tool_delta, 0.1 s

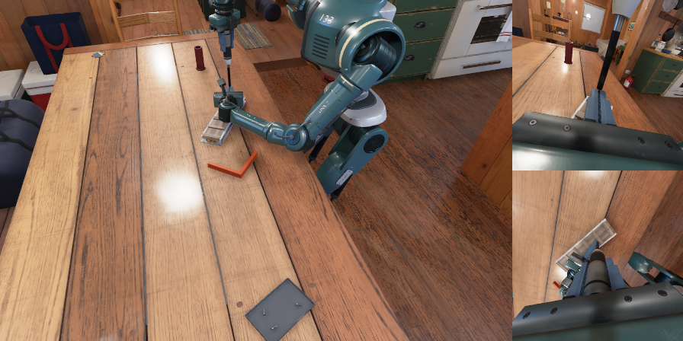R -111 541 1229, 1 100 0, 67 -1 74, 30. L -110 719 1220, -2 15 99, 100 -1 2, 2. Base. Camera 822, 0 69 72, 100 0 0

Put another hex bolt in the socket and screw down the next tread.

R500500499500500500470 L500500500500500500508 B500500500
